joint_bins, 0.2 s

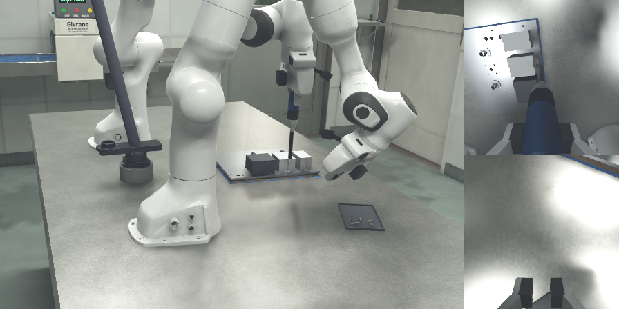R joints -8 20 3 134 26 59 38, 467 -335 79, -42 44 -80, 85 48 -19, 16. L joints 69 20 -16 105 3 56 41, 434 -150 253, 4 3 -100, -20 -98 -4, 30. Camera -304 -1487 591, 36 88 -32, 93 -37 3

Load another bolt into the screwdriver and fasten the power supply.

134 121 118 143 117 92 152 45 126 133 128 129 129 126 125 0
